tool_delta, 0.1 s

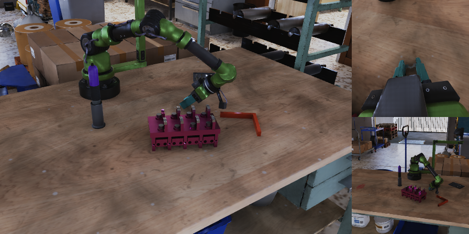R 54 612 1194, -64 70 30, 42 0 91, 30. Camera 631, 1 49 87, 100 -2 0

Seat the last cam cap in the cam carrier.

R501500498500500500496
